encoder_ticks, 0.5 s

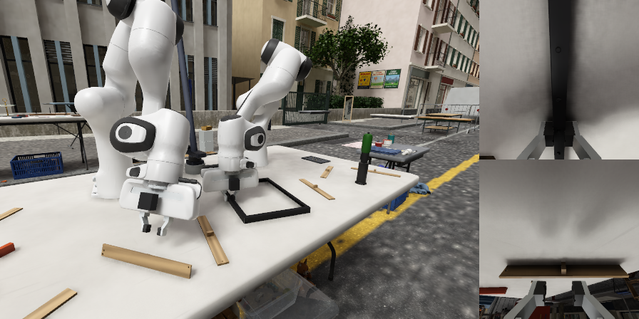R joints 50 26 -50 149 -47 1 108, 506 -374 59, 23 -34 -91, 83 56 0, 30. L joints 8 44 41 122 -55 34 -111, 392 -69 19, 0 0 -100, 33 95 0, 11. Camera 1008 -524 355, -76 61 -25, 62 78 2
2614,2348,1477,3748,1515,2059,3272,30,2134,2550,2513,3439,1425,2433,788,11

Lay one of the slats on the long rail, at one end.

2350,2335,1703,3706,1597,2082,3129,23,2140,2557,2506,3434,1420,2434,791,0
